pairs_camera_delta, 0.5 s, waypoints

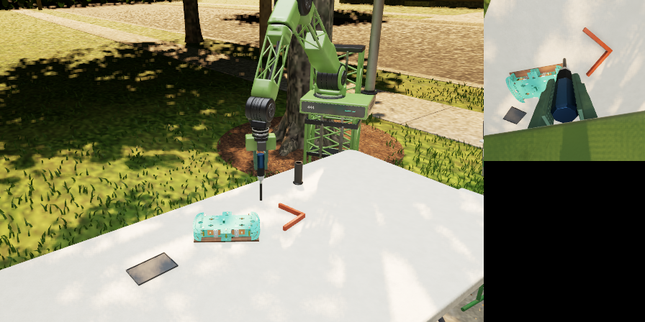R 73 31 1555, 3 91 41, 100 -5 5, 28. Base. Camera 1641, -2 -91 -41

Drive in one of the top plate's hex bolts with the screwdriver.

position x=-1 y=-2 z=+1 rotation rx=-0.1 ry=+0.0 rz=+0.0 grip=-13 | base forward=+80 left=-48 turn_left=+2.4
